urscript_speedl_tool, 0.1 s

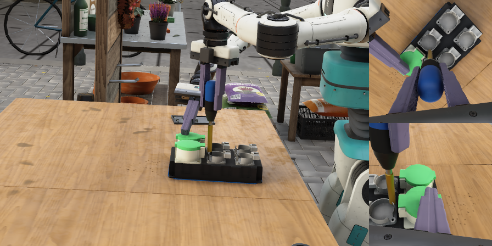R 31 496 1671, -22 51 -83, -97 -1 25, 0. L 96 408 1632, 0 100 4, 77 2 -64, 36. Base. Camera 1363, 2 27 96, 100 -6 0

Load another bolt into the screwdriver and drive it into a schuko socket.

speedl(in_tool([0.000, 0.000, 0.000, 0.00, 0.00, 0.00]), a=5) # right
rq_move(254) # right
speedl(in_tool([0.008, -0.006, 0.000, -0.04, 0.01, -0.01]), a=5) # left
rq_move(203) # left
set_base([0.000, 0.000, 0.00])
